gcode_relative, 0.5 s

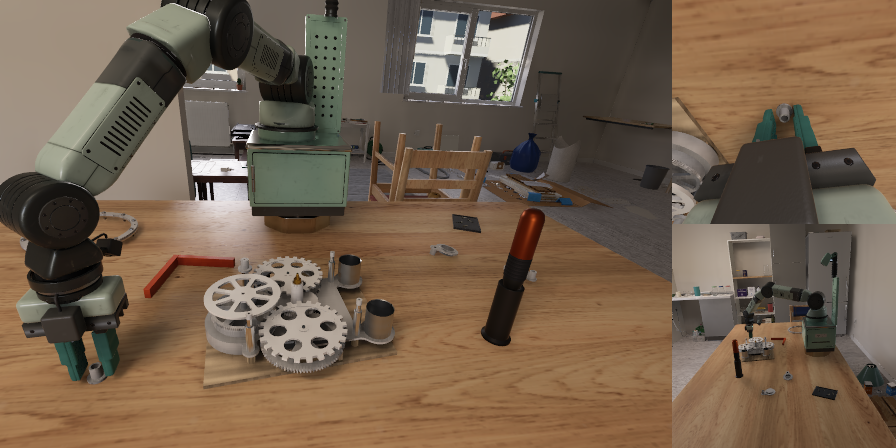R 542 -298 783, 0 0 -100, 10 -99 0, 28. Camera 930 -52 1158, -90 16 -40, 15 99 6

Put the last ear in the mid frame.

G91 G1 X0.0 Y-0.6 Z-3.9 A0.0 B0.0 C0.0 S0.0
